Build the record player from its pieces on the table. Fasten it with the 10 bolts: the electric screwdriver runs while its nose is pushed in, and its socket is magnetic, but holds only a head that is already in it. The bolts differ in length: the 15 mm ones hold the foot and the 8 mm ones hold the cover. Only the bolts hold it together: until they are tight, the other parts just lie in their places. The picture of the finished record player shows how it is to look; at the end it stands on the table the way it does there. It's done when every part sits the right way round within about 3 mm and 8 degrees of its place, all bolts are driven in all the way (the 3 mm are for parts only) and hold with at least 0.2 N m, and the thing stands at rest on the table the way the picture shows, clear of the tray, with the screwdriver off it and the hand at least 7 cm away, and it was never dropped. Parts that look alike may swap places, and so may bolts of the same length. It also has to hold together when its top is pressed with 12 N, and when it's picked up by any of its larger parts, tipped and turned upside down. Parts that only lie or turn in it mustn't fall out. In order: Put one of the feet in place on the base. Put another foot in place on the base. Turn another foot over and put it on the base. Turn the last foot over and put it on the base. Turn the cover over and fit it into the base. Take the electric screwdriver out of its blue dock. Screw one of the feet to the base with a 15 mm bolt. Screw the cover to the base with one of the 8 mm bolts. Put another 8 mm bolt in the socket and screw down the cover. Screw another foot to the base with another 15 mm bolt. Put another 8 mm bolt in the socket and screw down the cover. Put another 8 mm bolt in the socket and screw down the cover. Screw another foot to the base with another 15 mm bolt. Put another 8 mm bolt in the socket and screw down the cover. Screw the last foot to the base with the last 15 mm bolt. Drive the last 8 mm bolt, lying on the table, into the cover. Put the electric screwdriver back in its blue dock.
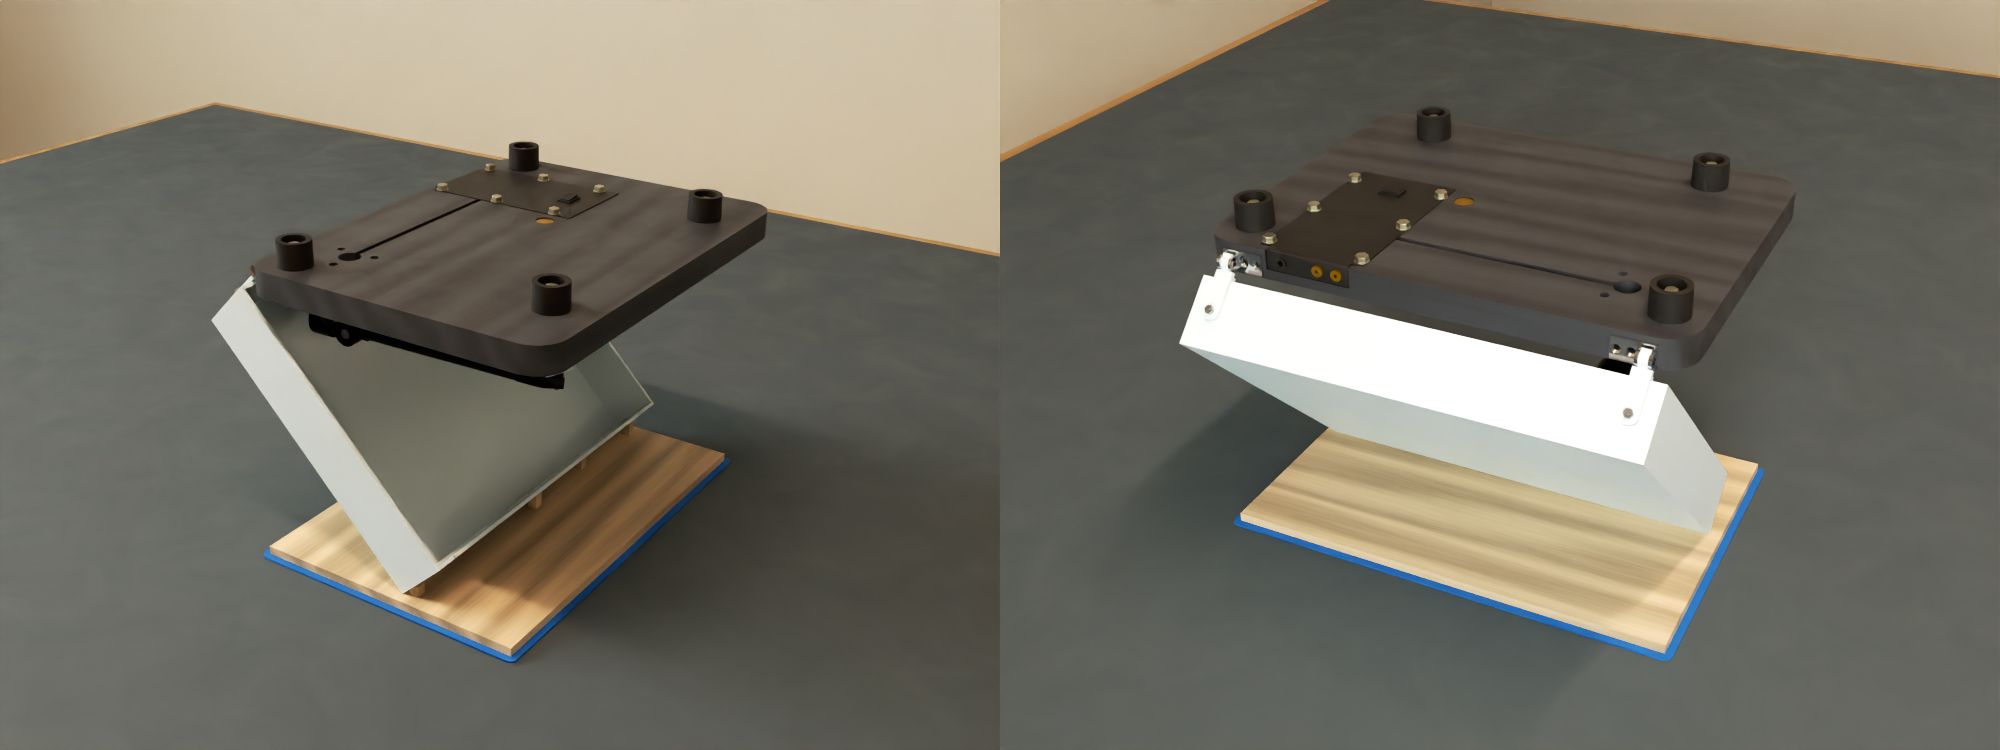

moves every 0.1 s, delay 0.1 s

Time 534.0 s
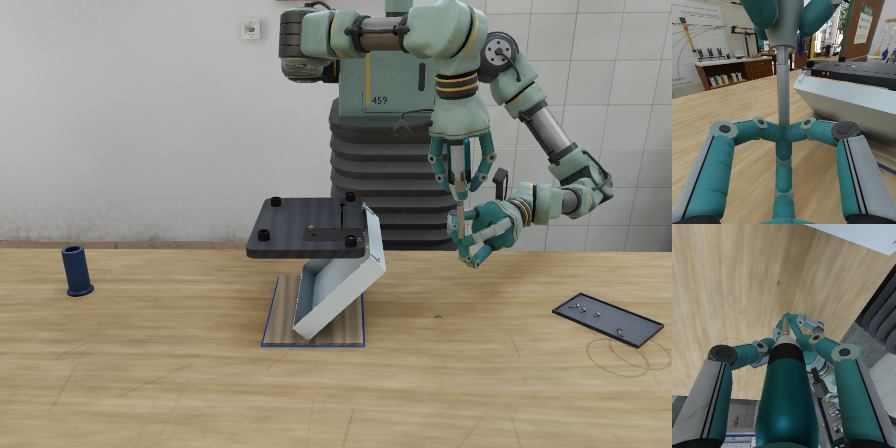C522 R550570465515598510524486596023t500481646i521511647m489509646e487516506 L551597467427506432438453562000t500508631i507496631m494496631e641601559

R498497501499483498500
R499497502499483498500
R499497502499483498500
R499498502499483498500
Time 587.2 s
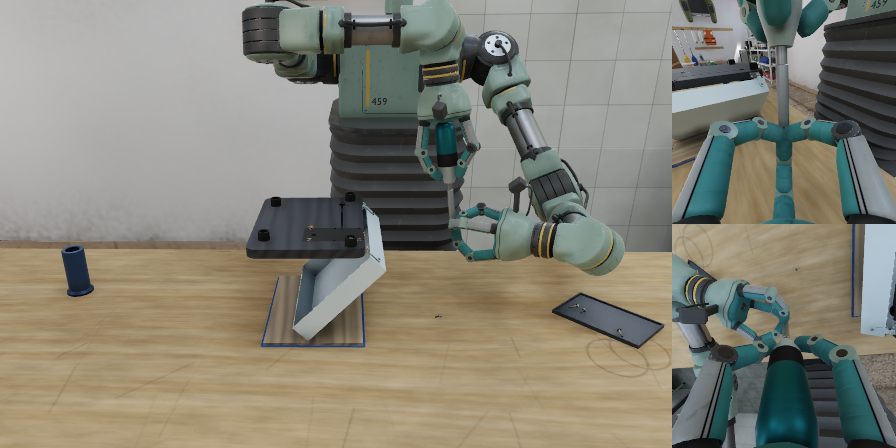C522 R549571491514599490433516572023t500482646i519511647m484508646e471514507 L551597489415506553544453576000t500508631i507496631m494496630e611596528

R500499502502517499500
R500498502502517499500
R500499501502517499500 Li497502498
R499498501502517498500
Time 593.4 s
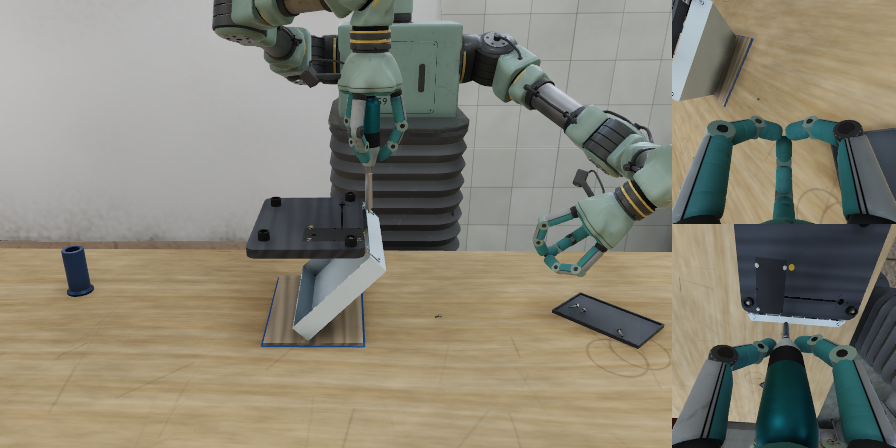C522 R512556464500600500546500589023t500482646i519511647m484508646e459505512 L587603464437573525558524578006t500511632i509494632m491495632e634568519

R491503496 L519505487482510489500
R493504497500501500500 L519506487482510489500
R495506499 L520507487482511488500t500501500i501499500m499500500e501496499
R497507500 L520507488482511488500
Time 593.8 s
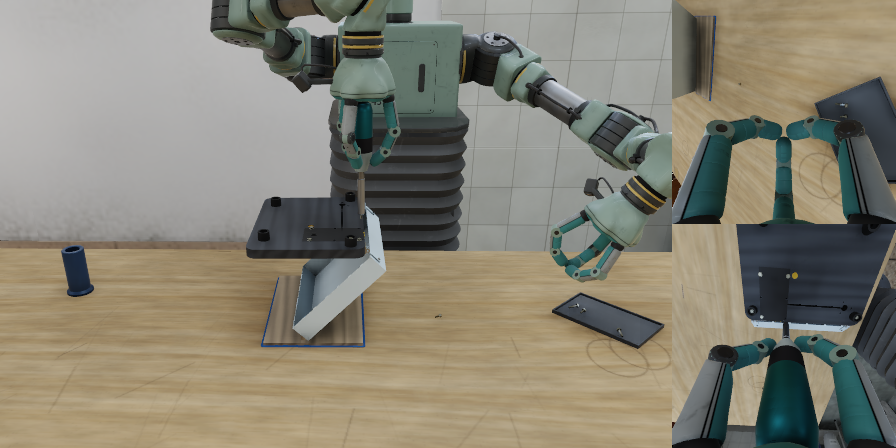C522 R509558462500600500547500588023t500482646i519511647m484508646e458507511 L595606458450585514570531564008t500512633i510494632m490494632e637565519

R498506501 L520508488483512488500
L520508488484512487500t500501500m499499500
L520509487485512487500i501500500
L518508487485512486500
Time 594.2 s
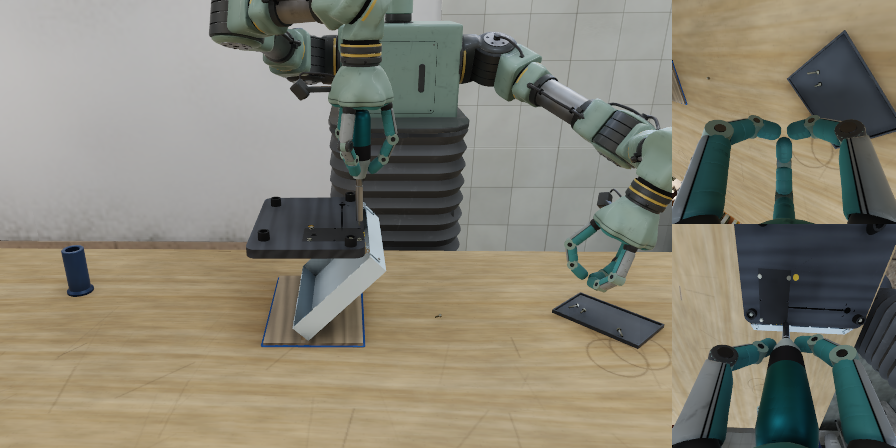C522 R509560462500600500547500588023t500482646i519511647m484508646e458508511 L602609453464593503583530547010t500513633i511494633m489494632e638564520

L517509488486513486500
L515509490486513485500t500501500i501499500m499500500e503495501
L514510491488512485500
L512511492489512486500
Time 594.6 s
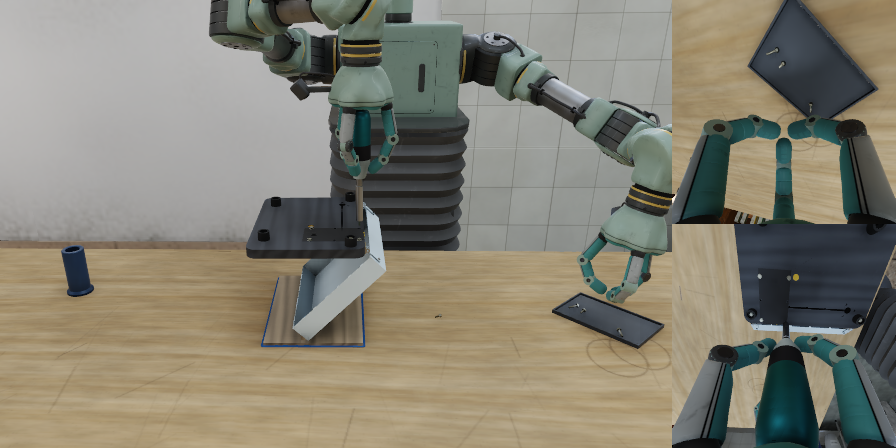C522 R509560462500600500547500588023t500482646i519511647m484508646e457508511 L609613449481598492593521529012t500514633i512493633m488493632e640563521

L511515493491510488500e501500500
L511520494494507491500
L509522495496504494500
L505522498497503496500
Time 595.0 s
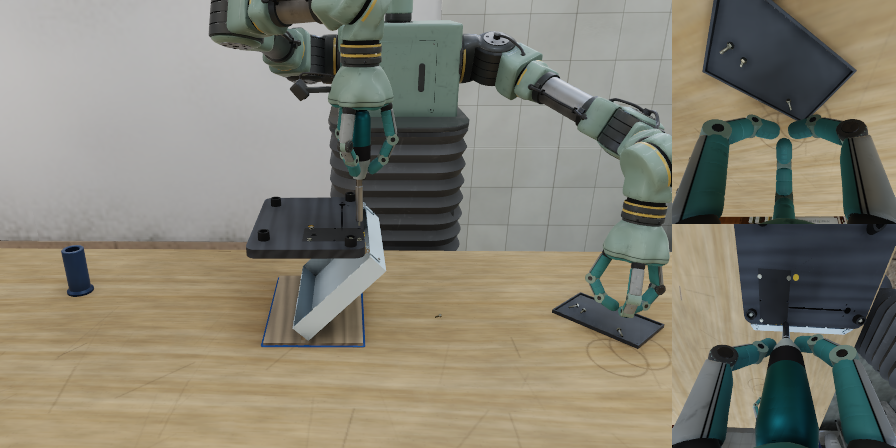C522 R509560462500600500547500588023t500482646i519511647m484508646e457508511 L613620446491598485598511518012t500514633i512493633m488493632e641564522

L502517500
hold
L499502501
hold
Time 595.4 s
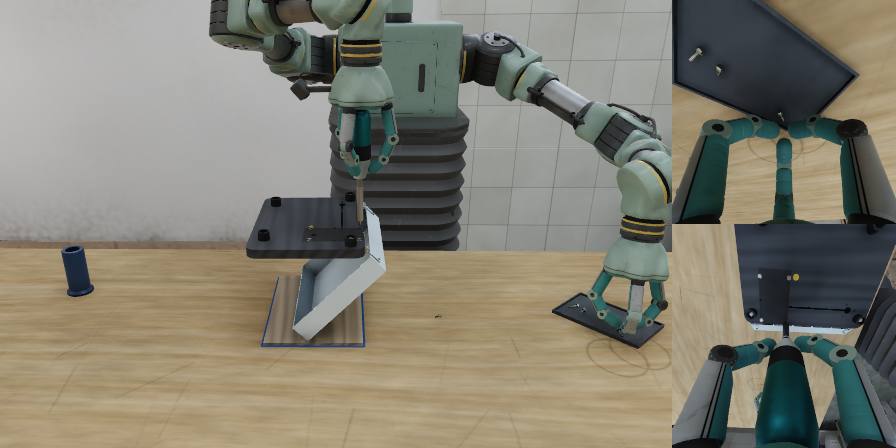C522 R509560462500600500547500588023t500482646i519511647m484508646e458508511 L614625445493598483598510516012t500514633i512493633m488493632e640566523

hold
Ri465480473
hold
hold
hold
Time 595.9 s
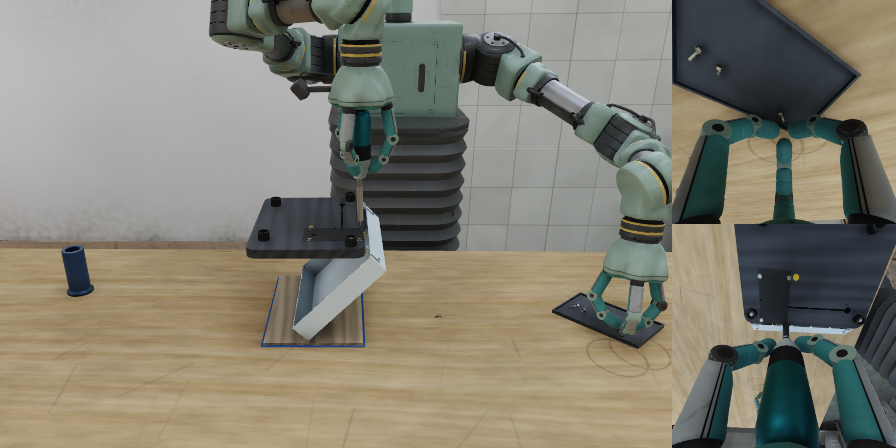C522 R509560462500600500547500588023t500482646i519511647m484508646e457508511 L614625445493598483598510516012t500514633i512493633m488493632e640566523

hold
hold
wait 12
Ri466479473
hold
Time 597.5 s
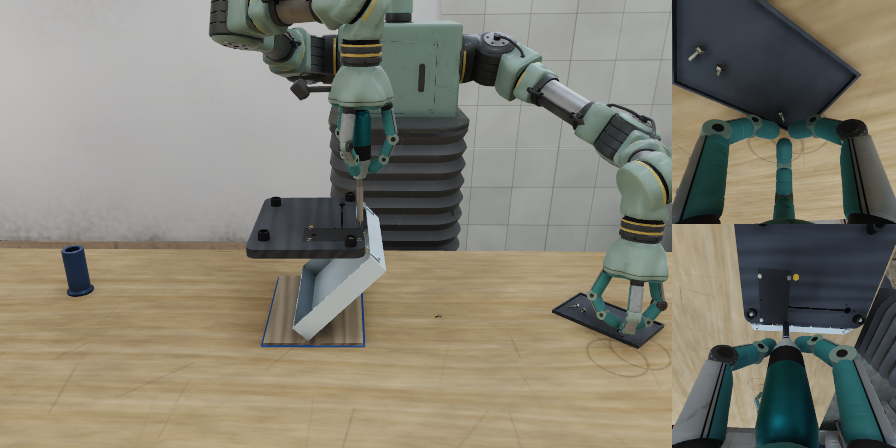C522 R509560462500600500547500588023t500482646i519511647m484508646e457508511 L614625445493598483598510516012t500514633i512493633m488493632e640566523

hold
hold
hold
hold
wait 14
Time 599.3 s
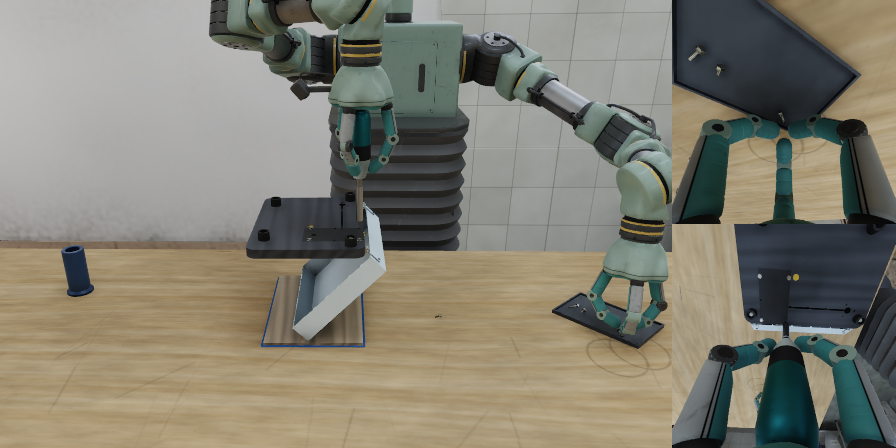C522 R509560462500600500547500588023t500482646i519511647m484508646e457508511 L614625445493598483598510516012t500514633i512493633m488493632e640566523

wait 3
R499500502 L499500502500501499500
R499502502 L499503502500503499500
R498503502499501500500i465480473 L499506502
L499507502
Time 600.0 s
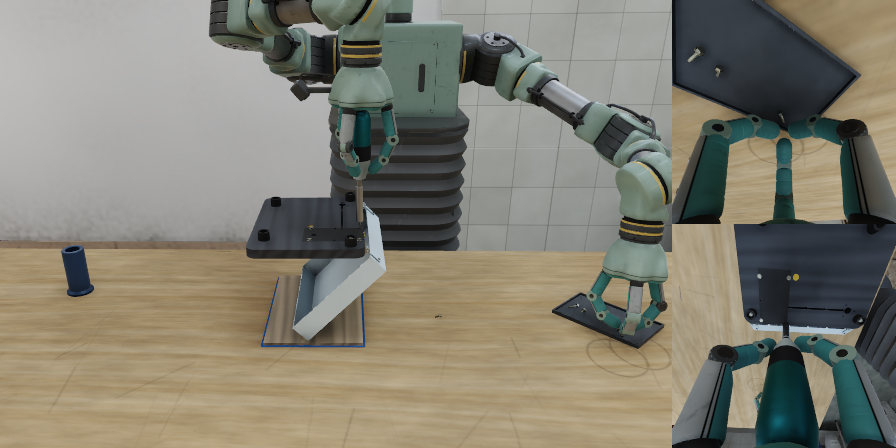C522 R509561462500600500547500588023t500482646i519511647m484508646e457509511 L614626445493598484598509515012t500514633i512493633m488493632e640567523

R499501502 L499506502
R499501502 L499505502
L499503502
Rm532487477
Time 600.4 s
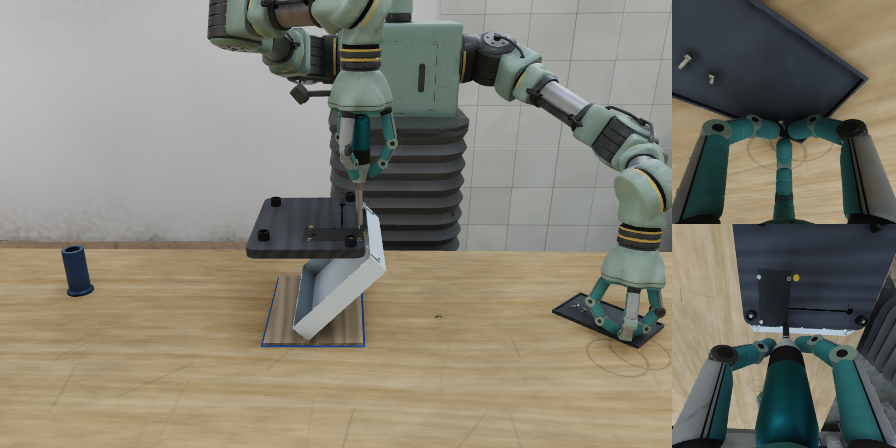C522 R509562462500600499548501588023t500482646i519511647m484508646e457509511 L613628445493598484599509514012t500514633i512493633m488493632e639568523

L500500502
Ri465479473
Lm500499501
hold
R500498502
hold
Lt500498500i499501500m501500501
Lt500498499i498501498m502501499
R500499501 L499501502t500497498i495503497m504502498
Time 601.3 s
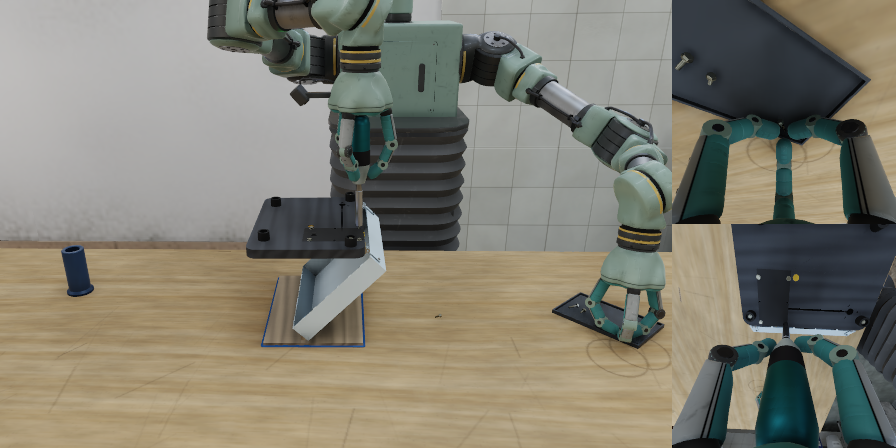C522 R509562462500600499548501588023t500482646i519511647m484508646e457509511 L613629445493598483599509514010t500513632i511493632m488493632e640568523

Lt500495497i493504495m507504496
R499500501 Lt500496498i495503497m505503497
hold
R499499501 L500499501t500498499i497503498m503501499
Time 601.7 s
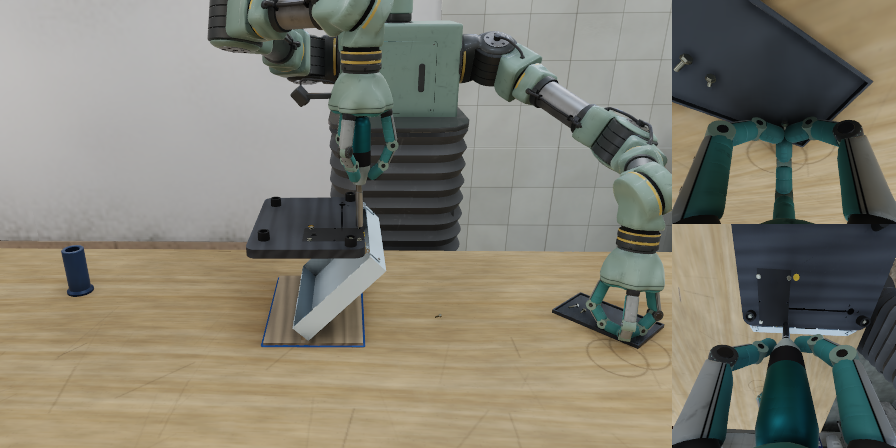C522 R509563462500600499548501588023t500482646i519511647m484508646e457509511 L613629446493598484599509514001t500509630i507495630m493496629e639568523

Lt500498499i496503498m503502499
R500499501 Lt500500501i499501500m501500501
L499499501m500500501
R500499503 Lt500499501i498501500
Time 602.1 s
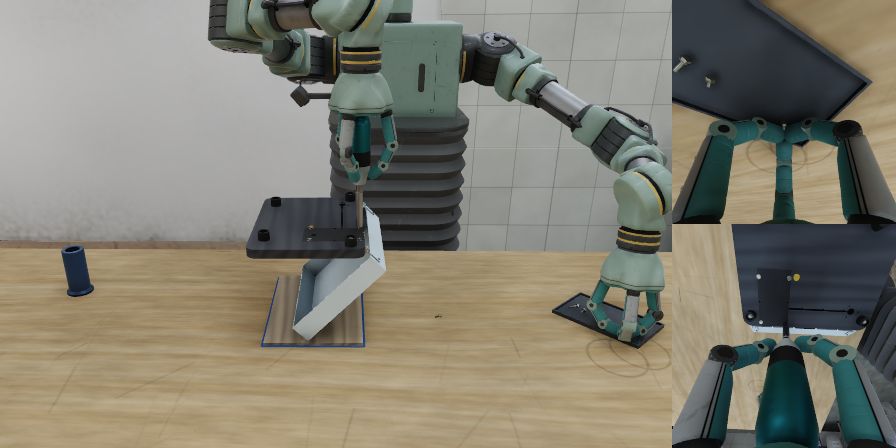C522 R509563462500600499548501588023t500482646i519511647m484508646e457510511 L613629446493598484599509514000t500509630i507496630m494497629e639568523

Lt500499500m501500500
R498499503
R497499501 Lt500498500
R497499500
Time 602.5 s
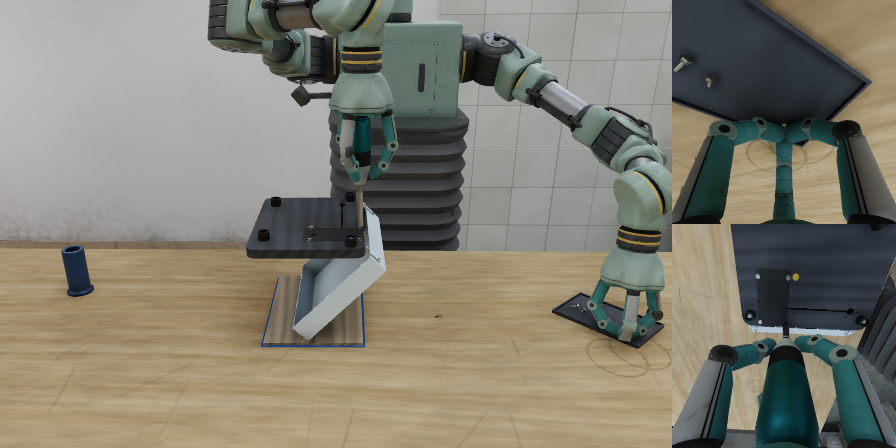C522 R509563462500600499548501588023t500482646i519511647m484508646e456509511 L613629446493598484599509514000t500509631i507496631m494496630e639568523

Rm532486477
R500499499 Li497502498m502501500
R500499500t501524486
R500499501t501524486 L499498501
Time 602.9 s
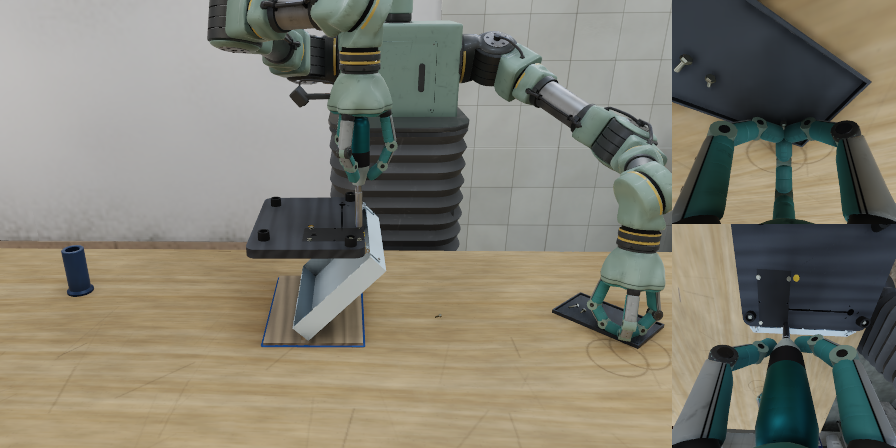C522 R509563462500600499548501588023t500482646i519511647m484508646e457510511 L613629446493598484599509514000t500508631i507496631m494496630e639568523

Rt501524486 L499496501t500498499
Rt501524486 L499494501
L499491501
Rt501524486 L500490501
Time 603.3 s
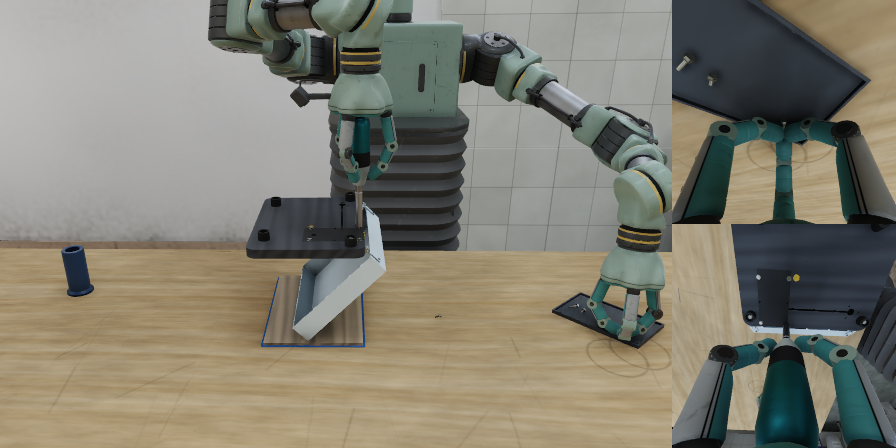C522 R509563462500600499548501588023t500482646i519511647m484508646e457510511 L613628446493598484599509514000t500508631i507496631m494496631e640568523

Rt501524486 L500489501
Rt501524486 L499490501
Rt501524486 L499492501
Rt501524486
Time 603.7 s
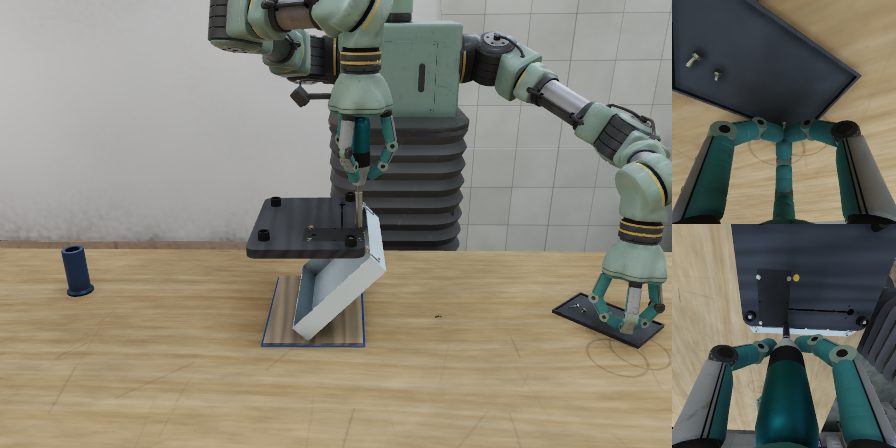C522 R509563462500600499548501588023t500482646i519511647m484508646e457510511 L614625446493598484599509514000t500508631i507496631m494496631e640566523

Rt501524486 L499497501
Rt501524486
Rt501524486
Rt501524486i465480472
Rt501524486
Rt501524486
Rt501524486
Rt501524486
Rt501524486
Rt501524486
Rt501524486
Rt501524486
Rt501524486
Rt501524486
Rt501524486
Rt501524486
Rt501524486
Rt501524486
Rt501524486
Rt501524486
Rt501524486
Rt501524486
R499500502t501524486
R499501502t501524486
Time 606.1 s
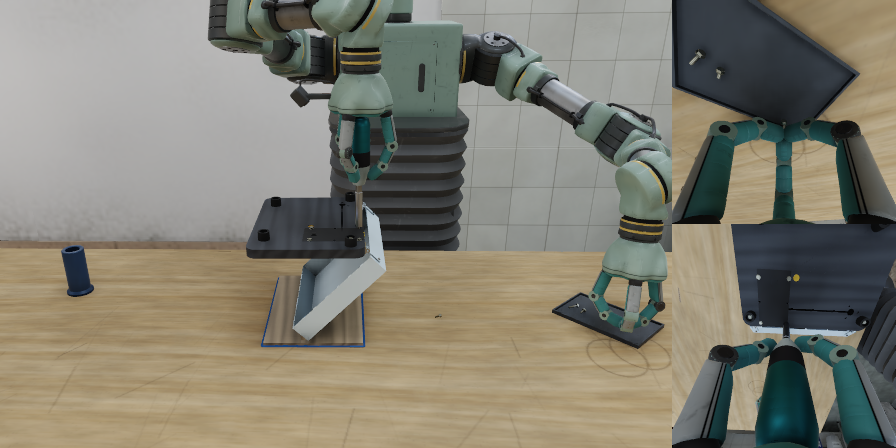C522 R509563462500600499548501588023t500482646i519511647m484508646e457510511 L613625446493598484599509514000t500508631i507496631m494496631e640566522

R499503502t501524486
R499505501t501524486
R499505501t501524486
R499505501t501524486
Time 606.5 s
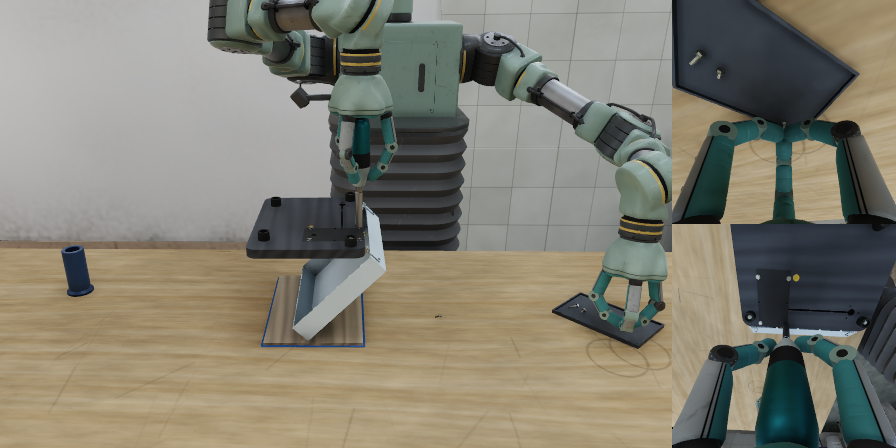C522 R509564462500600499548501588023t500482646i519511647m484508646e457510511 L613625446493598484599509514000t500508631i507496631m494496631e640566522

Rt501524486
Rt501524486
Rt501524486m531486478
R498504501t501524486
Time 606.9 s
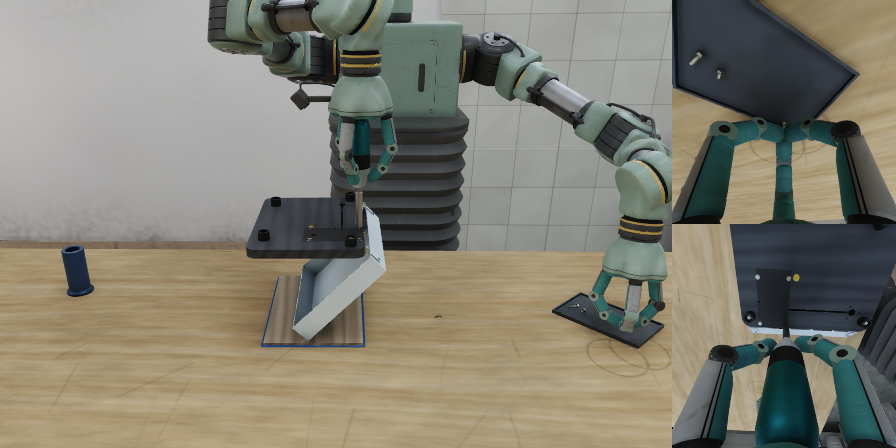C522 R509564462500600499548501588023t500482646i519511647m484508646e457510511 L613625446493598484599509514000t500508631i507496631m494496631e640566522

Rt501524486
R499504501t501524486
Rt501524486
R500504501t501524486
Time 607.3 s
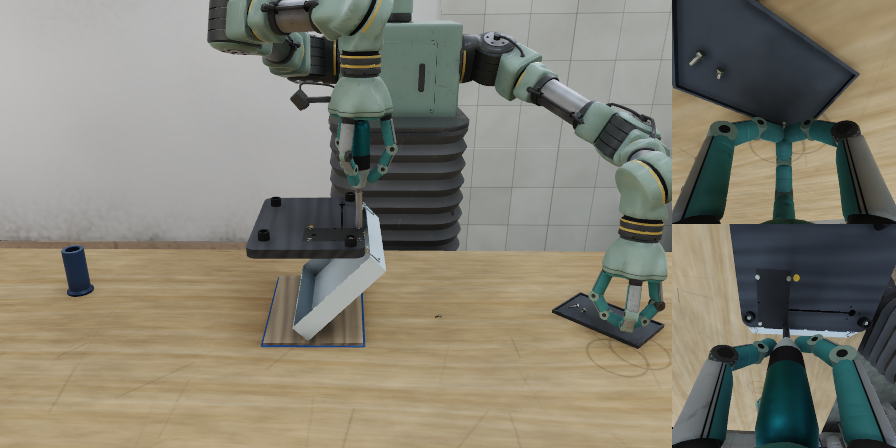C522 R509564462500600499548501588023t500482646i519511647m484508646e456510511 L613625446493598484599509514000t500508631i507496631m494496631e640566522

R500505501t501524486
R499505502t501524486
R499506502t501524486
R498506502t501524486
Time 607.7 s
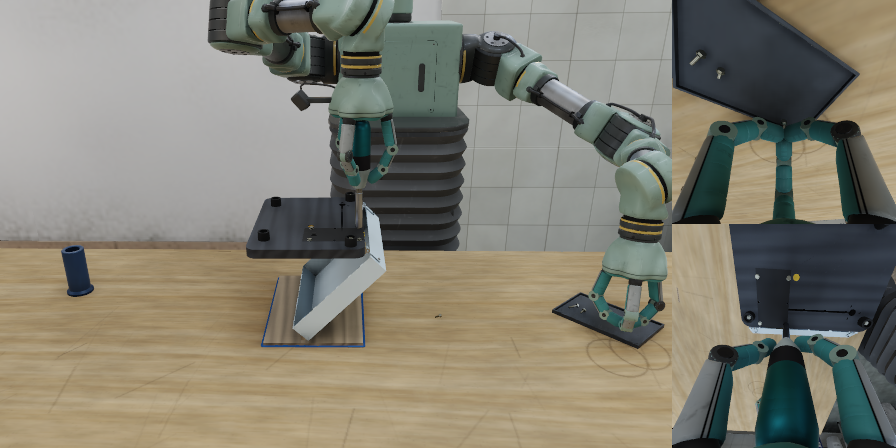C522 R509564462500600499548501588022t500482646i519511647m484508646e456511511 L613625446493598484599509514000t500508631i507496631m494496631e640566522

R498507501t501524486
Rt501524486
R499508501t501524486
Rt501524486
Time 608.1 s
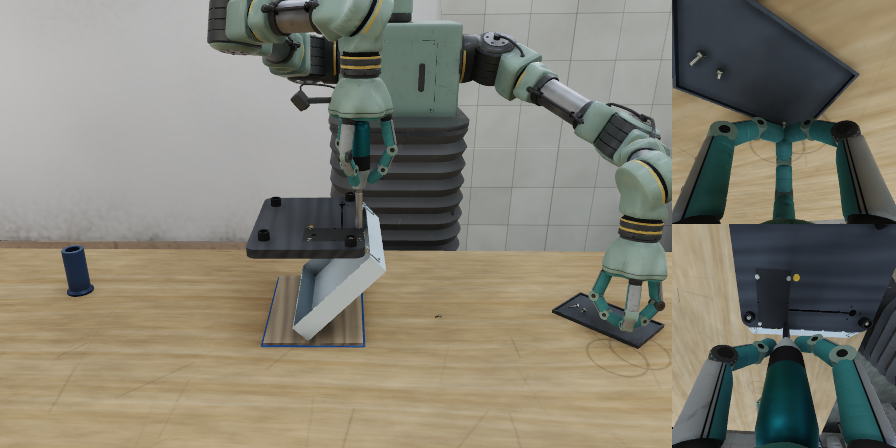C522 R509564462500600499548501588022t500482646i519511647m484508646e456511511 L613625446493598484599509514000t500508631i507496631m494496631e640566522

R499509501t501524486
Rt501524486
R499510501t500525485i466480475m531483476
hold
